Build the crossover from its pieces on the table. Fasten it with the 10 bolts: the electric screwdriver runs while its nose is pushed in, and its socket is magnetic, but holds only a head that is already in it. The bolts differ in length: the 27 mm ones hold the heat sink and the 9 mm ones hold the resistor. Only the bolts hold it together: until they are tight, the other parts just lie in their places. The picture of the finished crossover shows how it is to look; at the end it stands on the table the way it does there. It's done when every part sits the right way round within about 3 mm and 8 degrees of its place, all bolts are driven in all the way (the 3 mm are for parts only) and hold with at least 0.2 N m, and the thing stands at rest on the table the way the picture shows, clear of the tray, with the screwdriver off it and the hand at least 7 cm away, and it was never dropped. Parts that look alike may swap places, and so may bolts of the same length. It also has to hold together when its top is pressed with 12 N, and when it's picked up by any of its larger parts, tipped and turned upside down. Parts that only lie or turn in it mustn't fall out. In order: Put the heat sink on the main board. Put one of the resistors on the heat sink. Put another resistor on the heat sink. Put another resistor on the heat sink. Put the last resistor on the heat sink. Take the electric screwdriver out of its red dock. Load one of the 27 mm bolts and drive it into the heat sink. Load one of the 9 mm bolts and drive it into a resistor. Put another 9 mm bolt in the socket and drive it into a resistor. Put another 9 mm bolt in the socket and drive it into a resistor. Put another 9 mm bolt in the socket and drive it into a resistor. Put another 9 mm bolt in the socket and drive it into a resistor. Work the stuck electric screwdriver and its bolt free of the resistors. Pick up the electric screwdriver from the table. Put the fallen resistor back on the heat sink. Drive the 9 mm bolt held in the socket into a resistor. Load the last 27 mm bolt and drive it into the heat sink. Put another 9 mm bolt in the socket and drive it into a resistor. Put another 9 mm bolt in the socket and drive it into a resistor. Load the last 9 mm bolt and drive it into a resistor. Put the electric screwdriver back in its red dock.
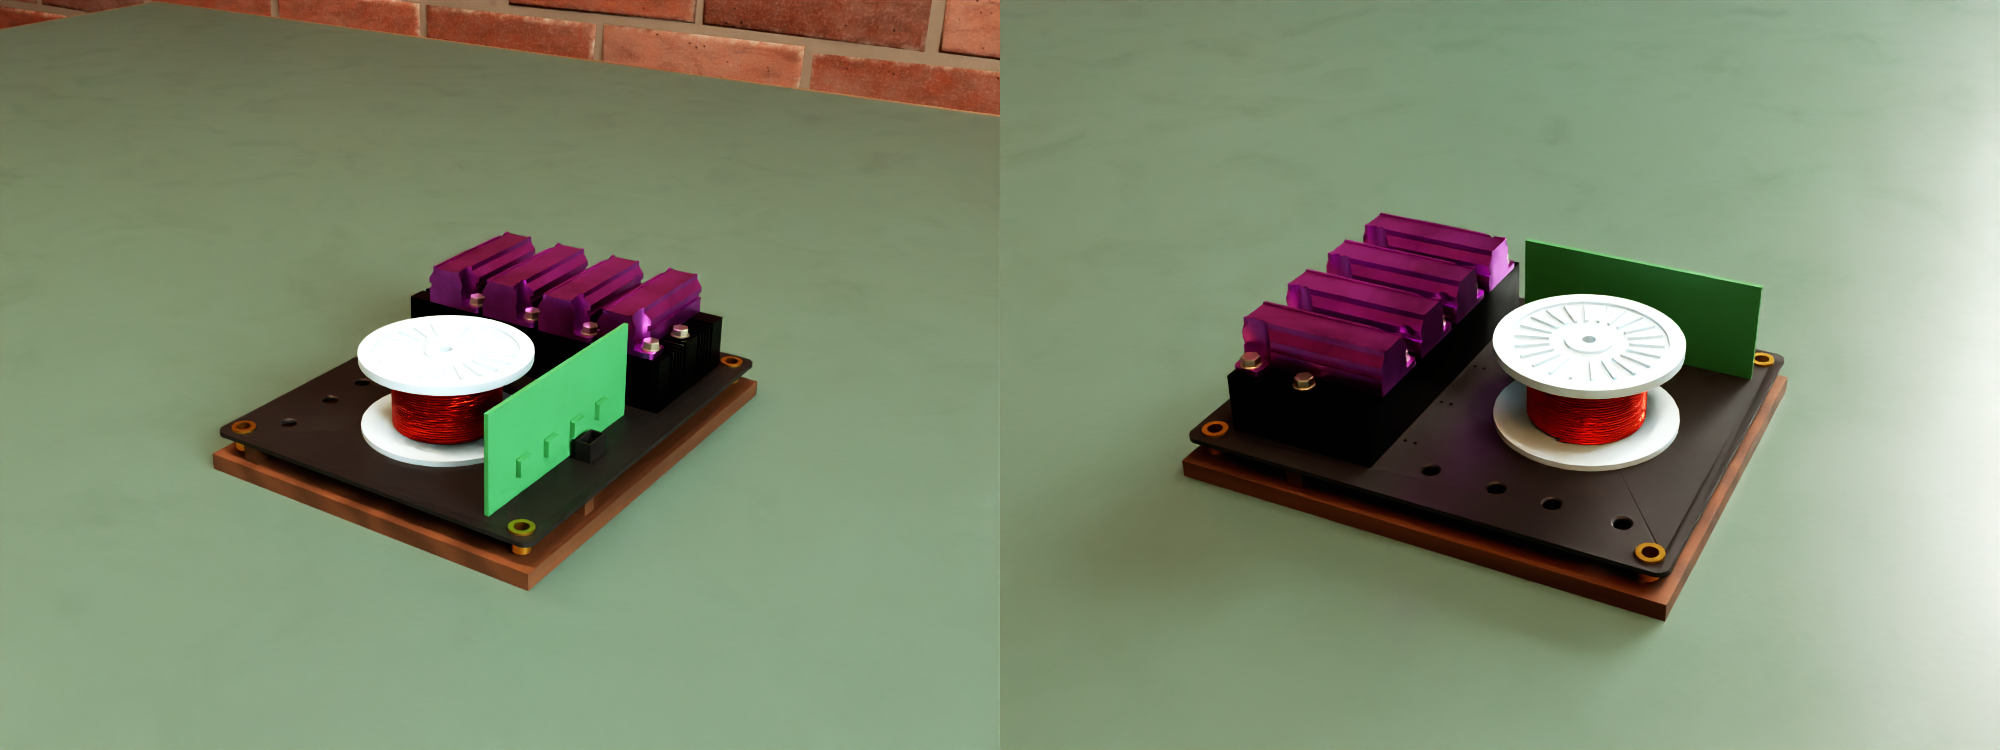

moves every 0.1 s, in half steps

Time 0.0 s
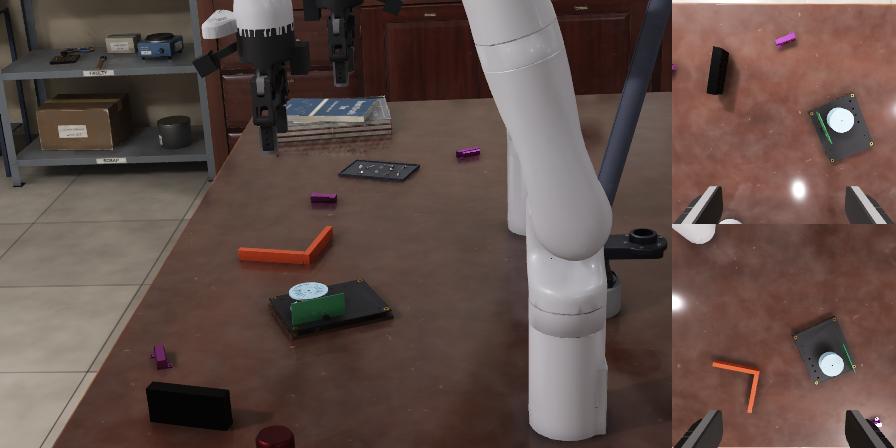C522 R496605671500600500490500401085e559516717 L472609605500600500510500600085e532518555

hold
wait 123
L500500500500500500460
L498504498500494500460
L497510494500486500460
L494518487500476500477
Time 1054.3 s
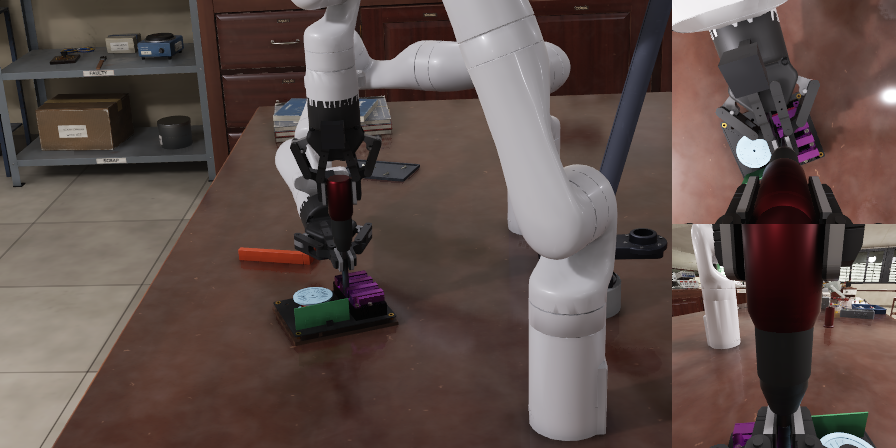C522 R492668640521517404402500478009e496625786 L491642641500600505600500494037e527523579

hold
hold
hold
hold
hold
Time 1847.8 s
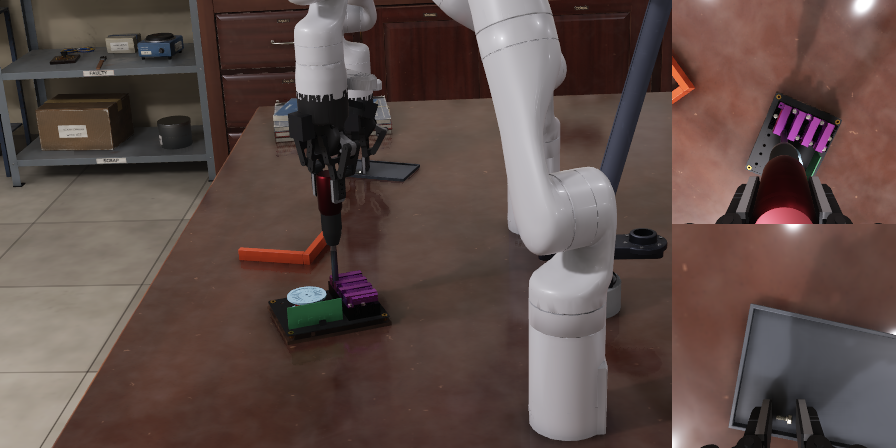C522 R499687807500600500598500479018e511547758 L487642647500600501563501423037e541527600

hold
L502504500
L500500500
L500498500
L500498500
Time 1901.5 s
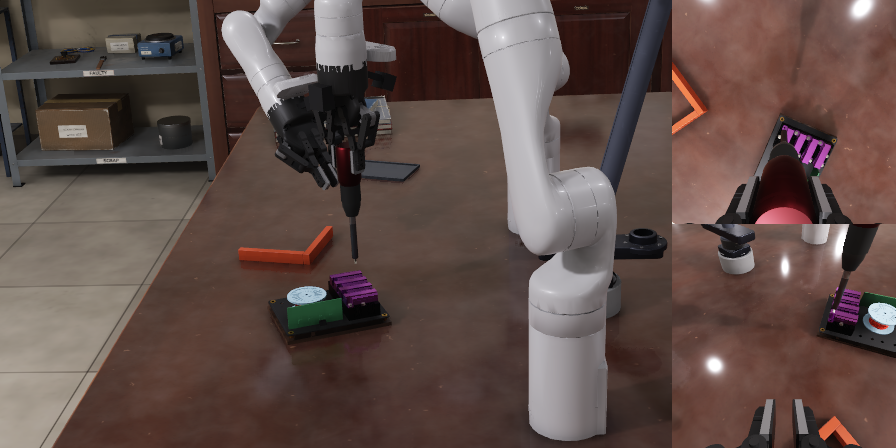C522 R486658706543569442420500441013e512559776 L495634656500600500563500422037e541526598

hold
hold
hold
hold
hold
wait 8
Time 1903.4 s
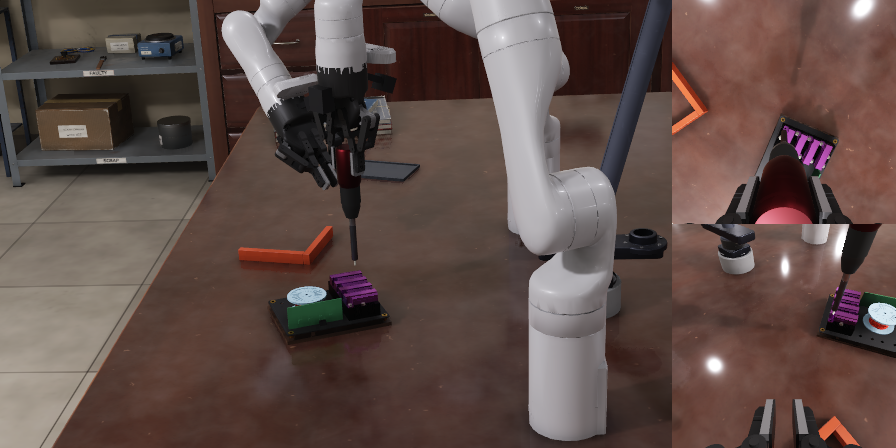C522 R486658706543569442420500441013e512559776 L495636656500600500563500422037e541526599

L502524500
L500514500
L500506500
hold
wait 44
L500500500
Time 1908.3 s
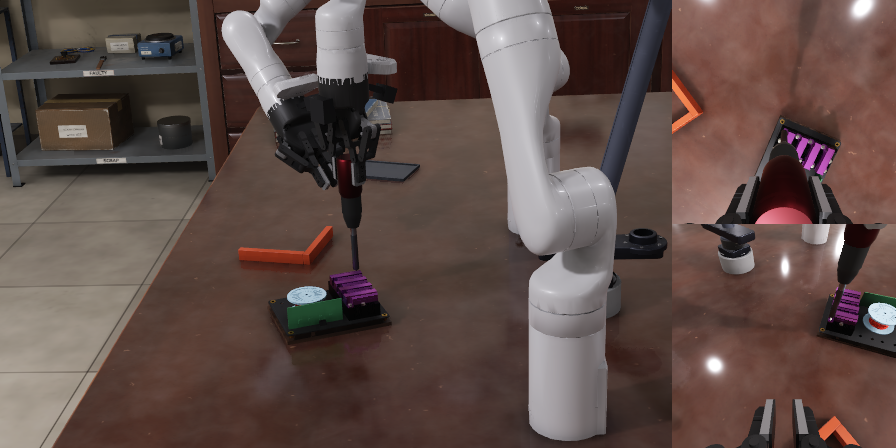C522 R486658706543569442420500441013e512559776 L495639656500600500563500422037e541527600

L500504498
L499508496e507500503
L499506496
hold
hold
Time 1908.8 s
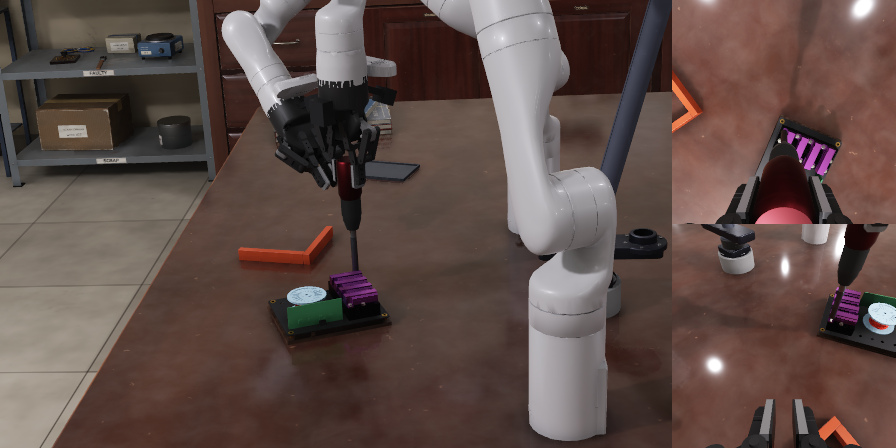C522 R486658706543569442420500441013e512559776 L495640655500600501563500422037e541527600

hold
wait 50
L502502498
hold
hold
hold
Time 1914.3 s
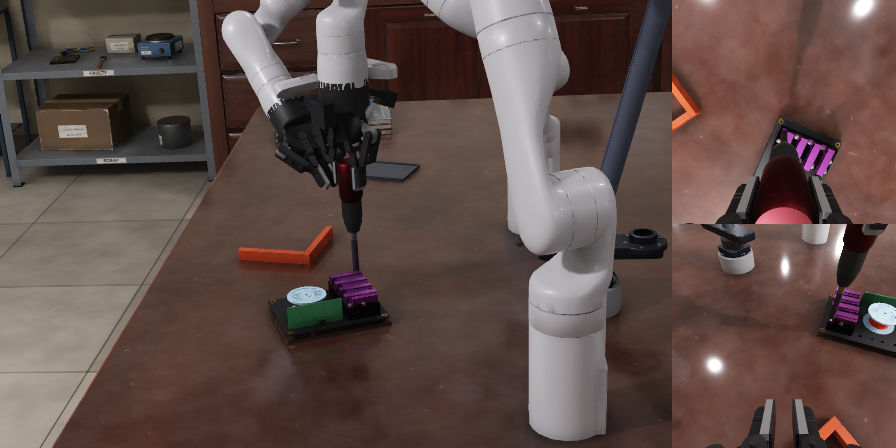C522 R486658706543569442420500441013e512559776 L495641655500600501563500422037e541527600

hold
hold
hold
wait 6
L500500500
L500504500
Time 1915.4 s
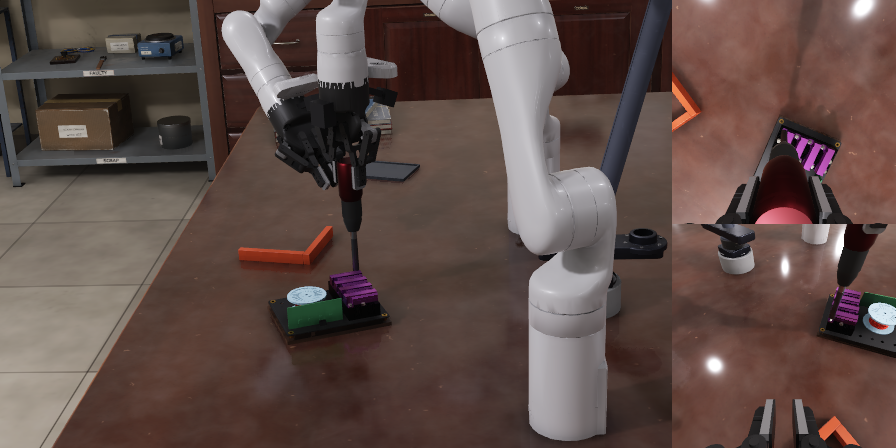C522 R486658706543569442420500441013e512559776 L495640655500600501563500422037e541527600

L500508500
hold
L500502500
hold
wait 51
L500502502
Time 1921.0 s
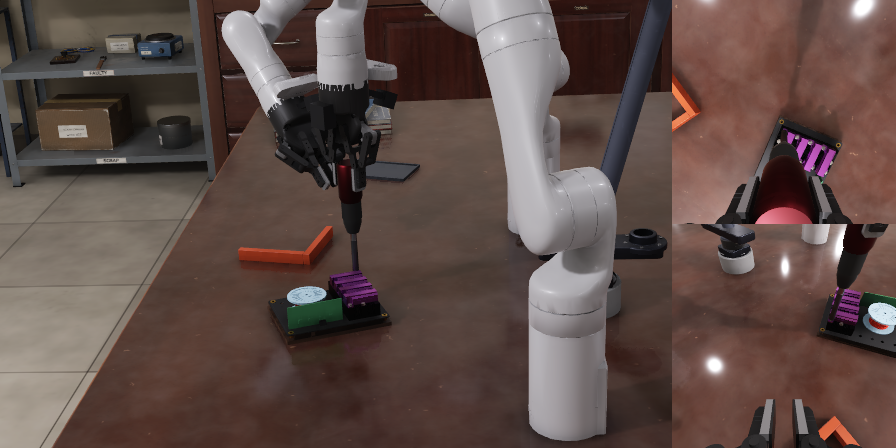C522 R486658706543569442420500441013e512559776 L495641655500600501563500423037e541527601

hold
hold
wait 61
L502504498
L502506498
L502508498
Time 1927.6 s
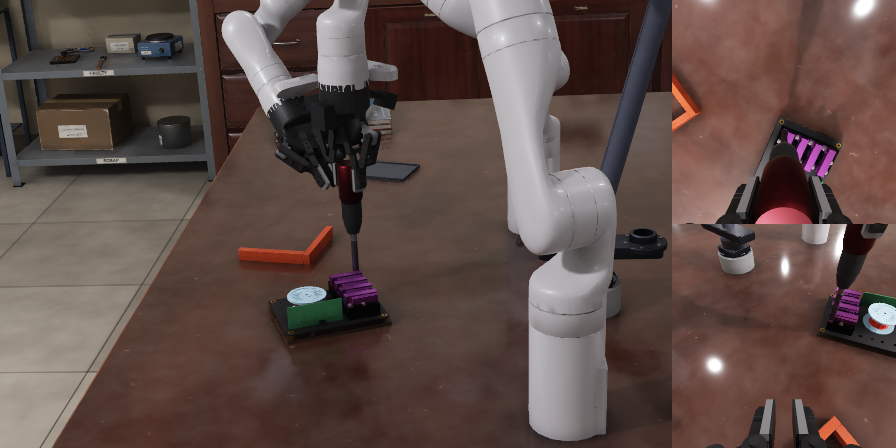C522 R486658706543569442420500441013e512559776 L495641655500600501563501423037e541527601

L502508498
L502510498
L504510497
L504512497
L504512497
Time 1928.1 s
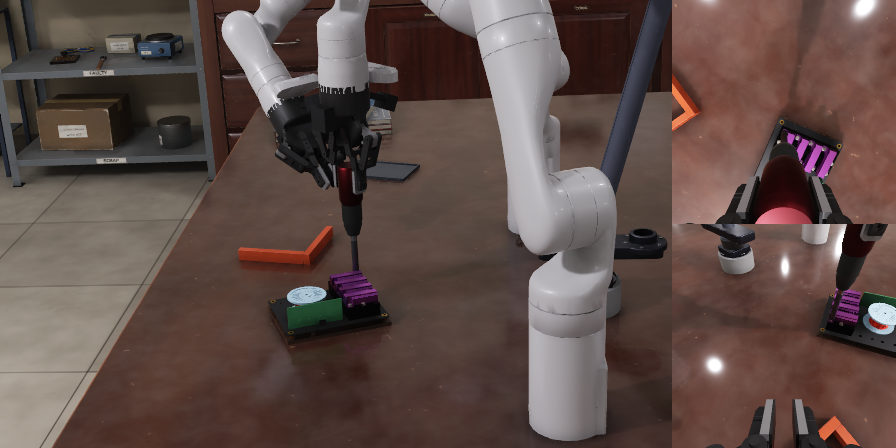C522 R486658706543569442420500441013e512559776 L495642655500600501563501423037e541527601

hold
hold
hold
hold
L502510498
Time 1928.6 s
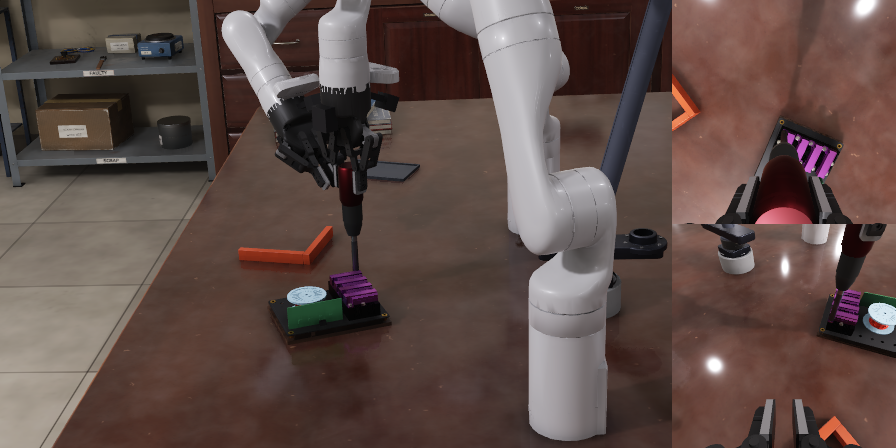C522 R486658706543569442420500441013e512559776 L495642655499600501563501423037e542527600

hold
L502506498
L500500500
L500498502
L500500502
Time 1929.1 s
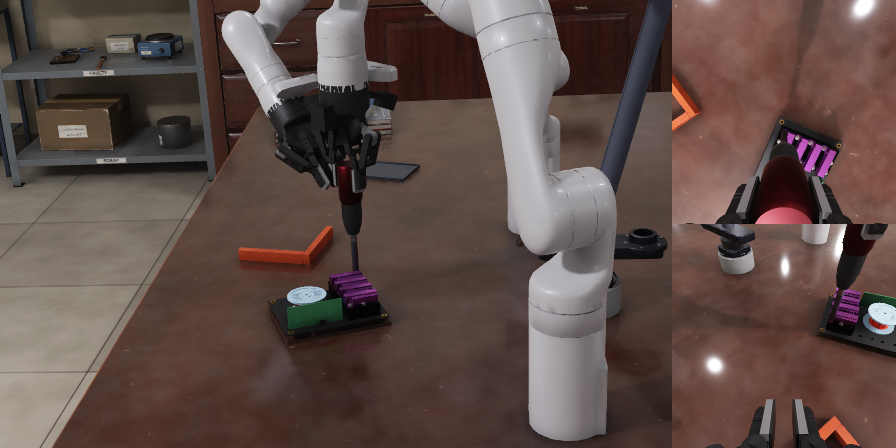C522 R486658706543569442420500441013e512559776 L495642655500600501563501423037e541527601

hold
hold
hold
hold
hold
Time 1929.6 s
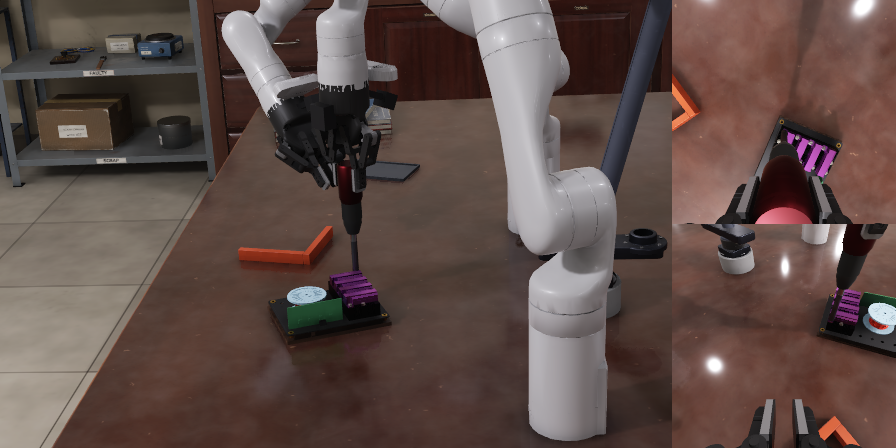C522 R486658706543569442420500441013e512559776 L495642655500600500563500423037e541527601

hold
hold
hold
hold
hold
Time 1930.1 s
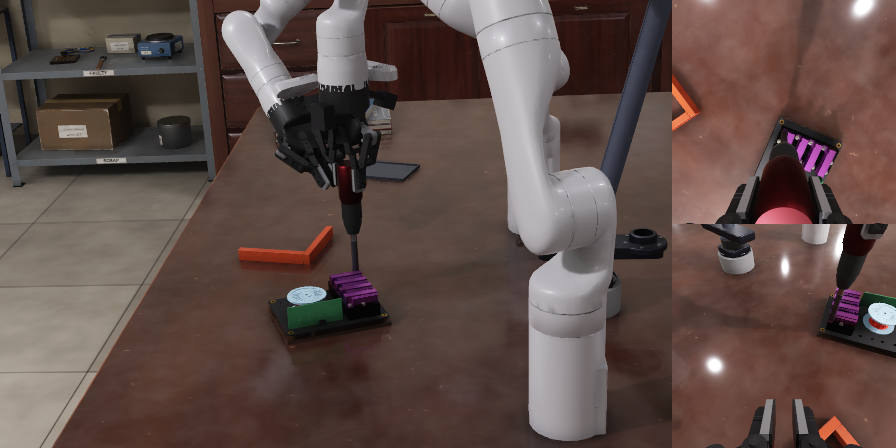C522 R486658706543569442420500441013e512559776 L495642655500600500563500423037e541527601

hold
hold
hold
hold
hold
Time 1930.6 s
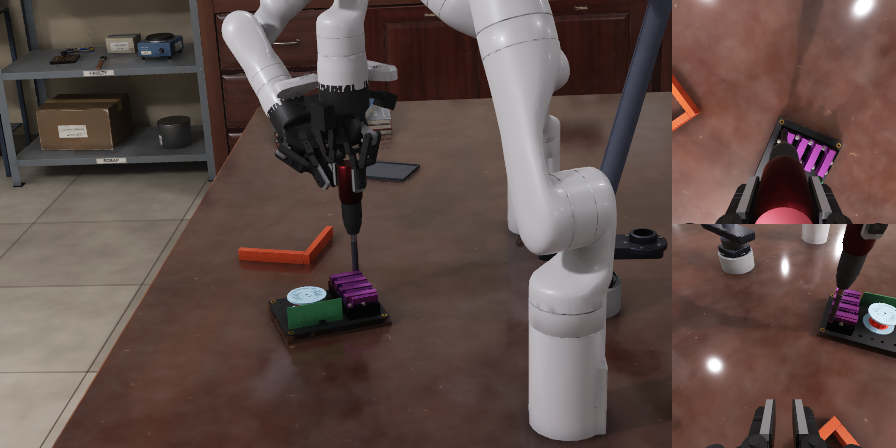C522 R486658706543569442420500441013e512559776 L495642655500600500563500423037e541527601

hold
hold
hold
L500506500
L500510500
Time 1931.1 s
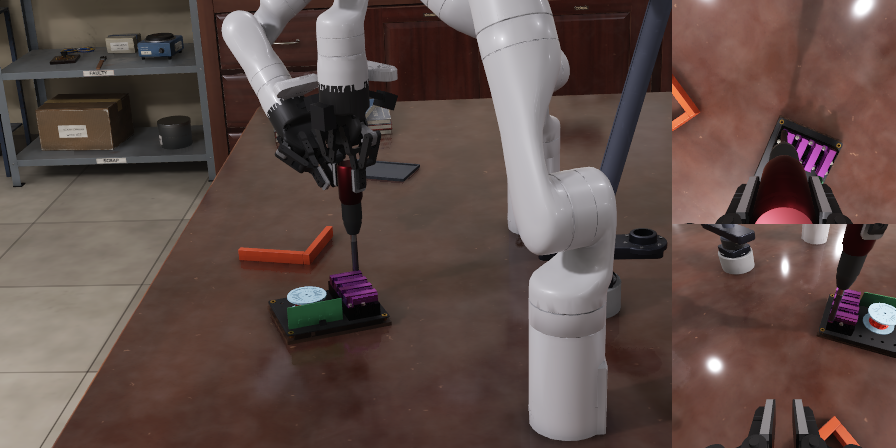C522 R486658706543569442420500441013e512559776 L495642655500600500563500422037e541527601

L502514500
L502512500
L502512500
hold
hold
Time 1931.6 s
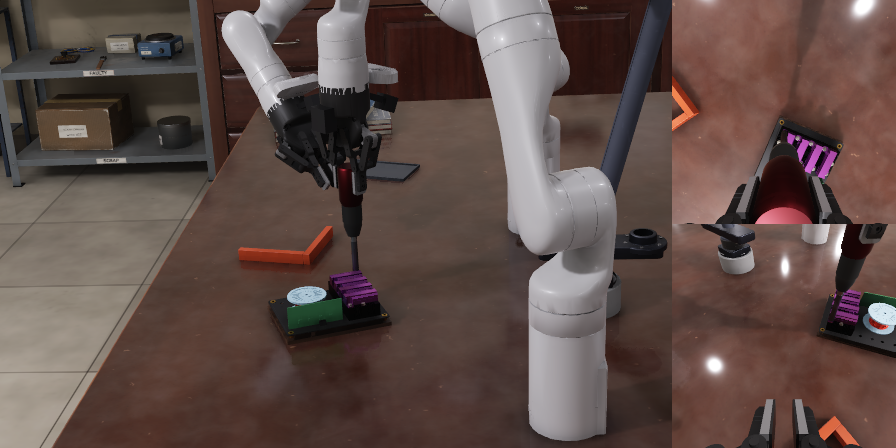C522 R486658706543569442420500441013e512559776 L495643655500600500563500423037e541527601

hold
hold
L500512500
L502514500
hold
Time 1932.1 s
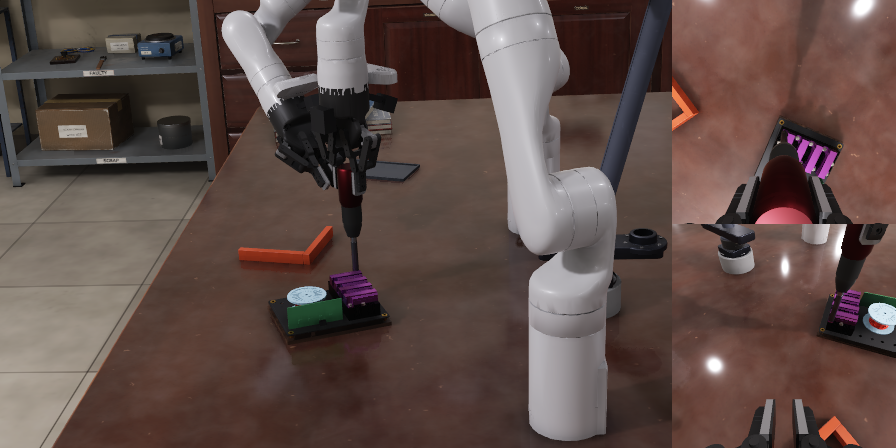C522 R486658706543569442420500441013e512559776 L495643655500600500563500423037e541528602

L502514500
hold
L502516500
hold
hold
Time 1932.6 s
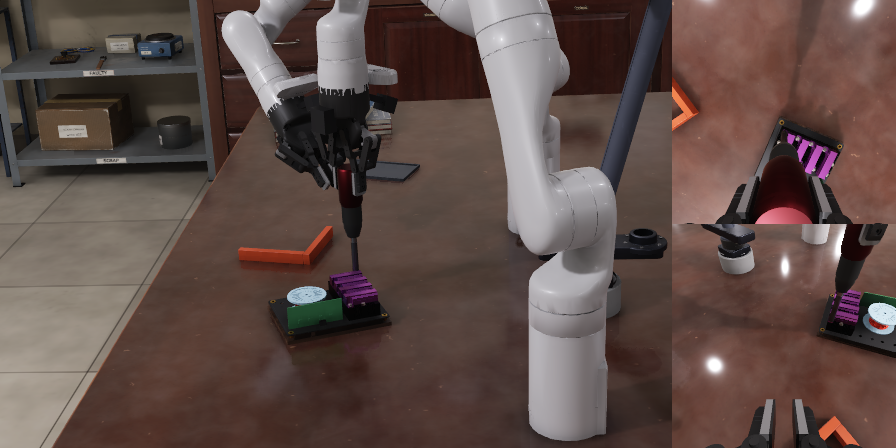C522 R486658706543569442420500441013e512559776 L495643655500600500563500423037e541528602

hold
L502516498
hold
hold
L502516500
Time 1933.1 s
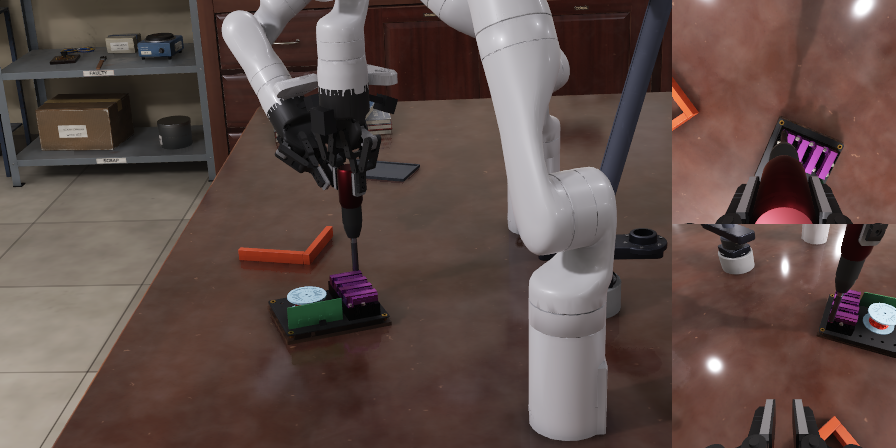C522 R486658706543569442420500441013e512559776 L495643655500600500564500423037e541528602

hold
hold
hold
R498500498
R495502491504502497500
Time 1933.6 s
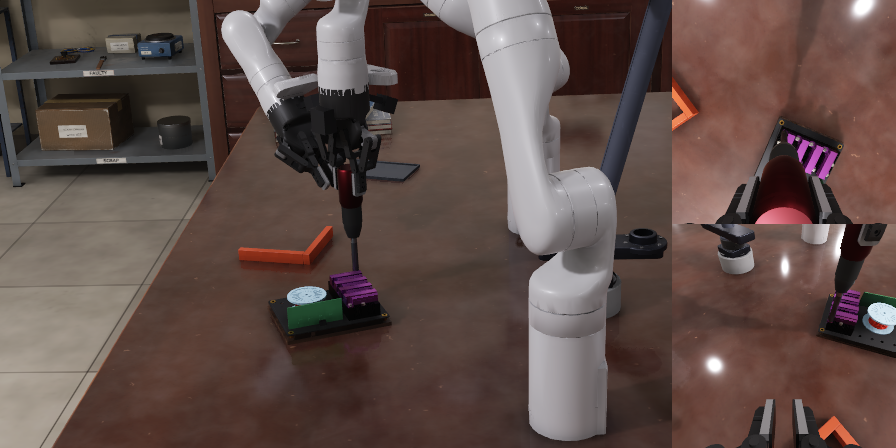C522 R486658706543569442419500441013e512559776 L495643655500600500563500423037e541528602

R491504479507504493500
R482506462513510490500
R472506448518514487500
R463506431522516485500
R458508421526520482500
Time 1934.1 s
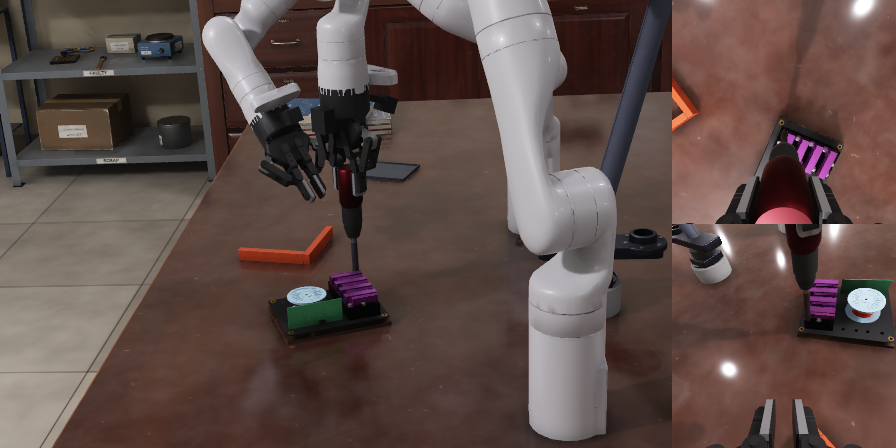C522 R479660693545572447415518451013e504558764 L495643655500600500563500423037e541528602

R459510415528522482500
R459510415530522483500
R461512417530522483500
R467512414528522484500
R480516410526520486500
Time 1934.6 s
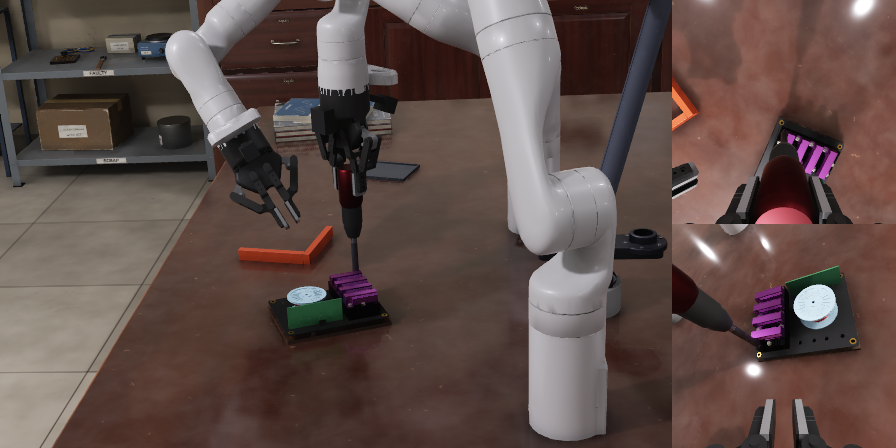C522 R469663671548577458412542477013e492561739 L495643655500600500563500423037e541528602

R494518406524520488500
R508522406523520490500
R516522408521518493500
R525524413519514493500
R527526423515512494500
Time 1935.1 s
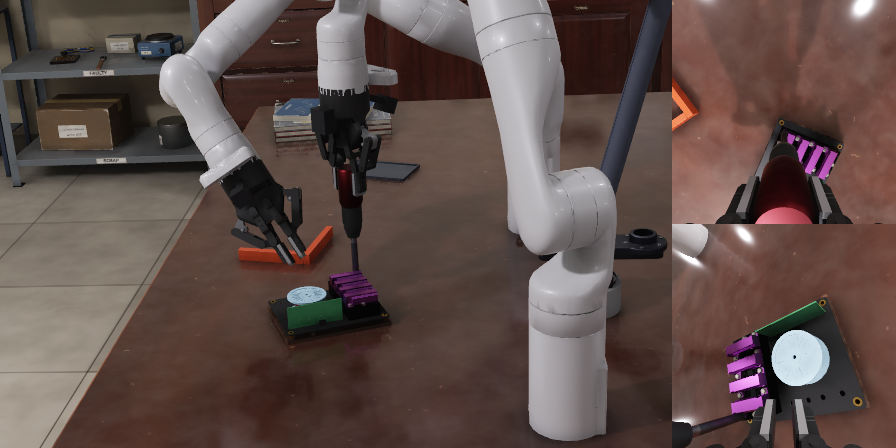C522 R473669647549580466415552499013e487564717 L495643655500600500563500423037e541528602

R525526441512510496500
R522526458508506499500
R518524475502504500500
R513522490
R506514499
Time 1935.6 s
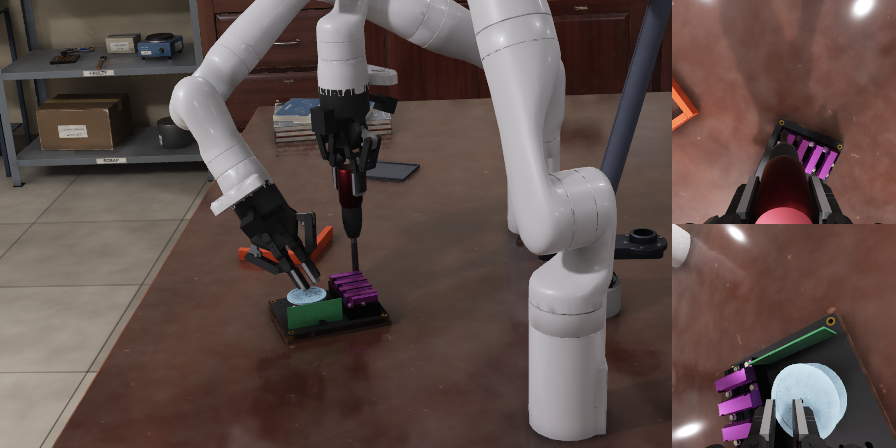C522 R477675640549581468416554506013e487566708 L495643655500600500563500423037e541528602

R502506500
hold
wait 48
L502514498
L502510498
L502502498
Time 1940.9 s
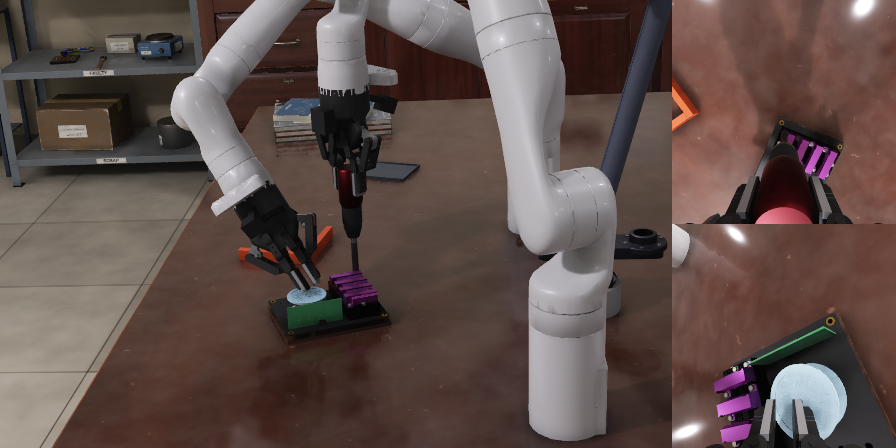C522 R477675640549581467416553505013e487566708 L495643655500600500563500423037e541528602

L500490498
L500474498
L499460496
R498500500 L496442484
R498494502 L495444468
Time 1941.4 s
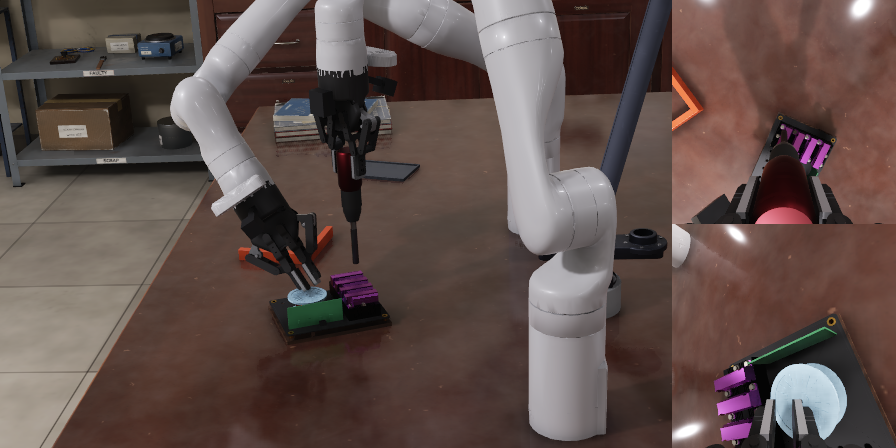C522 R477675639549581467416554505013e487566708 L495635653500600500563500422037e542526598

R494482511502500502500 L492458445500502500500
R491470524503500504540 L491468427
R490462542503498508540 L490482410500504500500
R496462563506498511540 L491486404500504500500
R500460579509498517540 L489488399500504500500
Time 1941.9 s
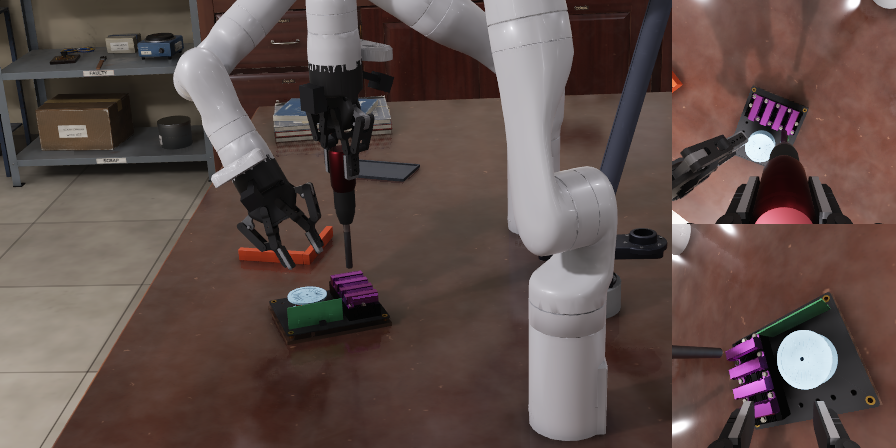C522 R476668648545584470413549506045e492558713 L493629634500600501561500421037e545519583

R508462592511498519540 L487488399500504500500
R511464597513496520500 L486488397500504500500
R507464602514496522500 L488490395498504500500
R511464601514496522500 L488490397498504500500
R512466603515498520500 L489490399498506500500
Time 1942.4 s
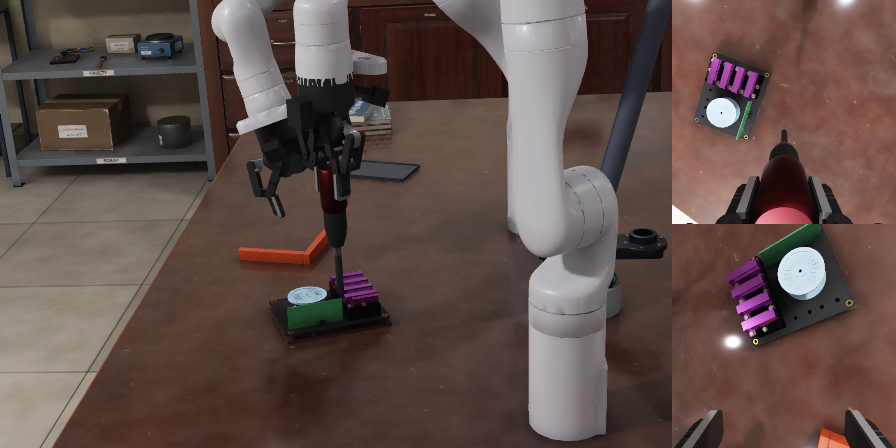C522 R479658676527595482405529508085e510538722 L490627605500600501558501418037e550516566

R514466603515496520500 L491490398
R516466603514496522500 L491490398500504500500
R516464605514496522500 L491490398500504500500
R514464603515496520500 L488488397500504500500
R509466596515498518500 L488488397498504500500
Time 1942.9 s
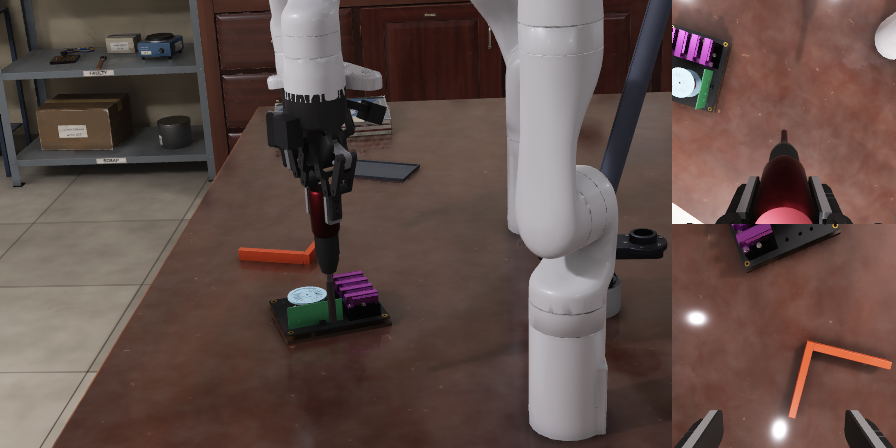C522 R482649703509599494401509507085e533524728 L487624578500600501554501416037e556515556

R507470584513498516500 L488488397498504500500
R505478562508498513500 L489488399498504500500
R504486540505498509500 L487488399500504500500
R501494520 L484490397500504500500
L486490395498504500500
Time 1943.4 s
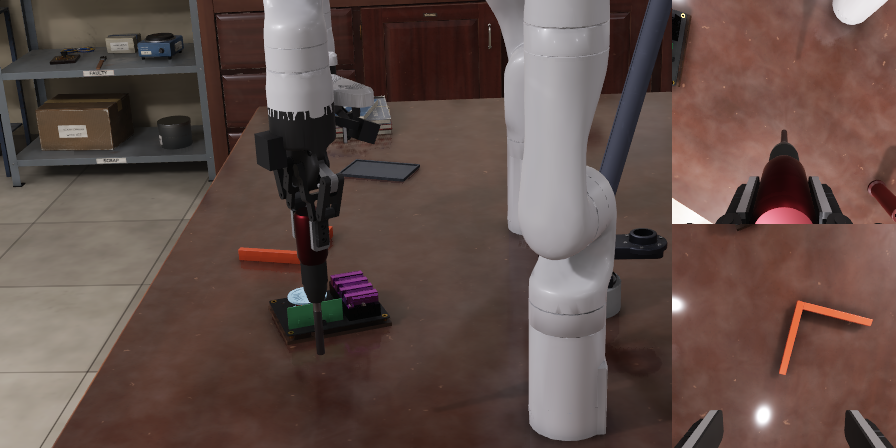C522 R483644715500600500400500506085e546520729 L483622551500600501550501414037e558515554

L486492395498504500500
L486494397498504500500
L486492397
L486488397498504500500
L484488395500504500500e434508518
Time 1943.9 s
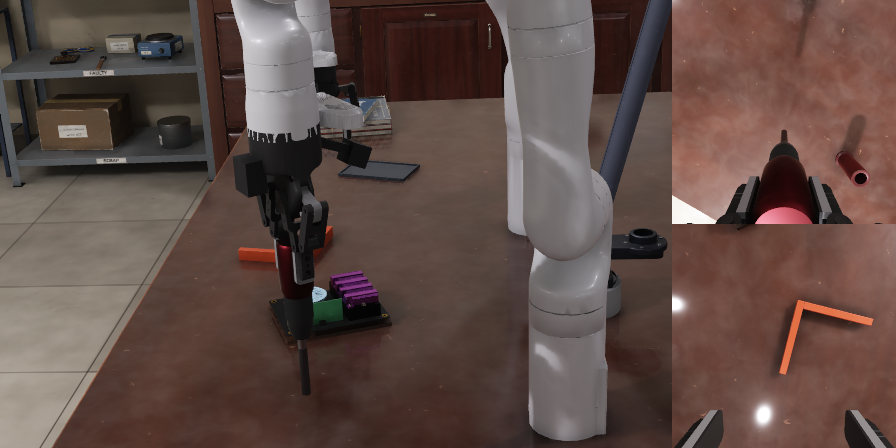C522 R483644715500600500400500506085e546520729 L480620524500600500547500412037e549515557

L486490395500504500500
L486490393498504500500
L488492395498504500500
L488492397500504500500
L491492398500504502500
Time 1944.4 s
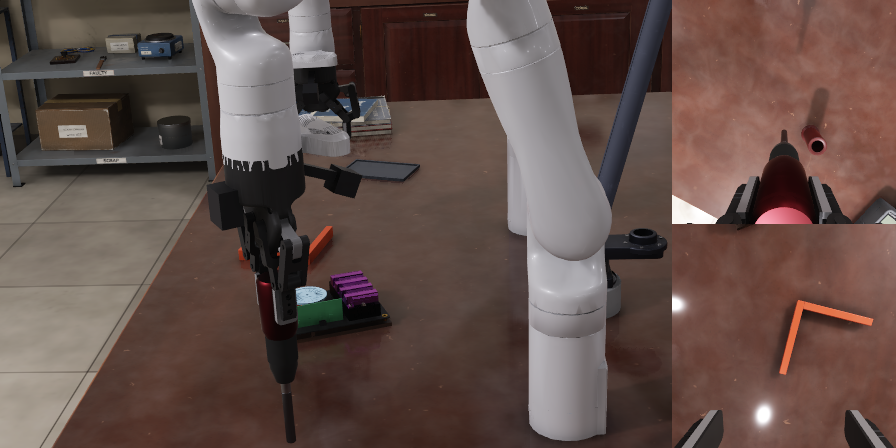C522 R483644715500600500400500506085e546520729 L476618496500600500544500410037e528519556

L490492406498504502500
L492492420498504500500
L491494441
L494496460e471514480
L497498480
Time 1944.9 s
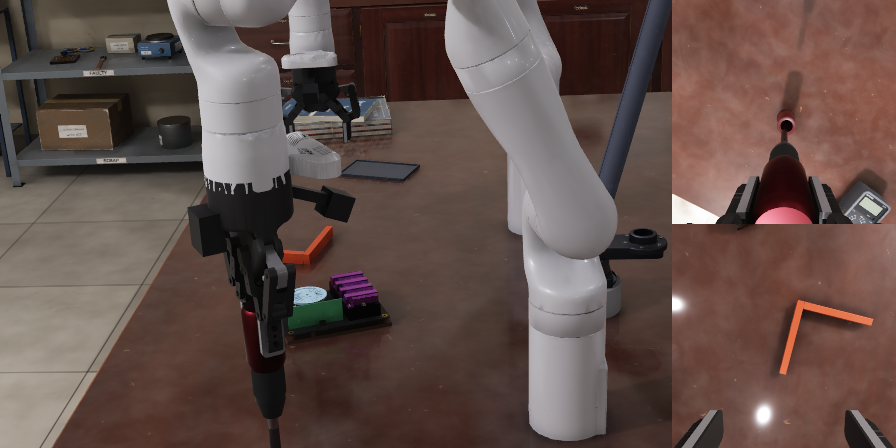C522 R483644715500600500400500506085e546520729 L475616480500600500541500409037e515525547

hold
L500498498
hold
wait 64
L500500500
L502506500
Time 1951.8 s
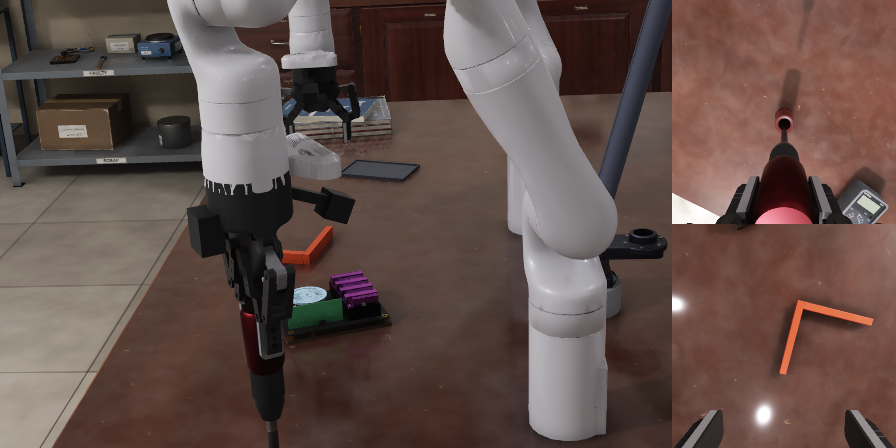C522 R483645715500600500400500506085e546520729 L475617479500600500542500409037e515525547

L502516500
L500530500
L498542500
L500550500
L502556500
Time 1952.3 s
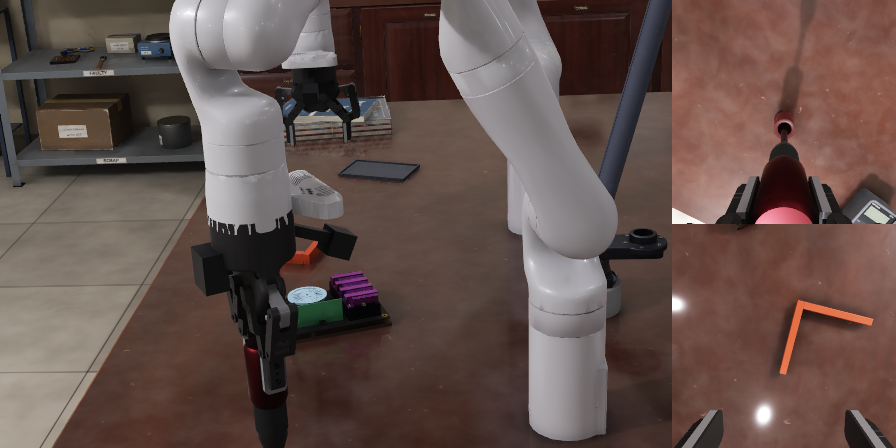C522 R483645715500600500400500506085e546520729 L475627479500600500542500409037e513526546

L500560500
L498560500
L500554500
L502546500e479512495
L502536500
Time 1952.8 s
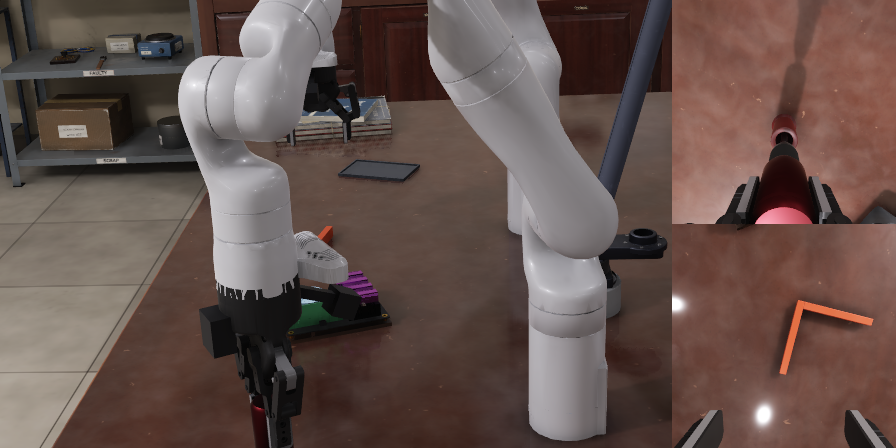C522 R483645715500600500400500506085e546520729 L475642479500600500542500409037e507529544

L500530502
L500524500
L500520500
L500516500
L500512500
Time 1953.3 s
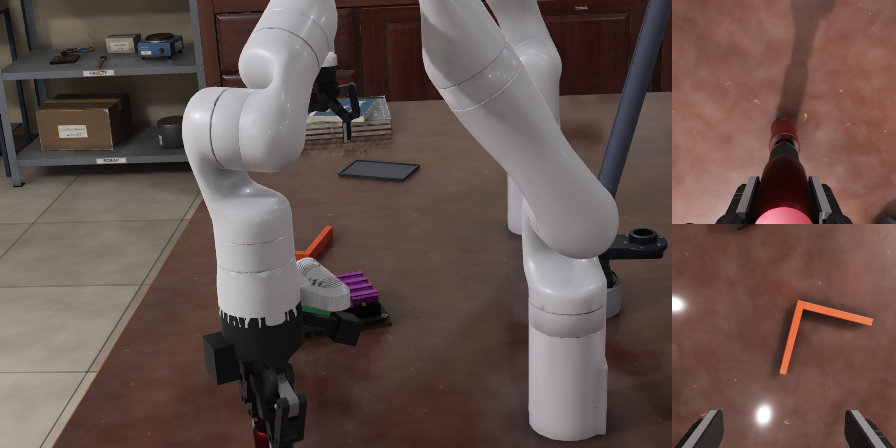C522 R483645715500600500400500506085e546520729 L475648479500600500542500409037e504531543

L500508500
L502504500
hold
L500498500
hold
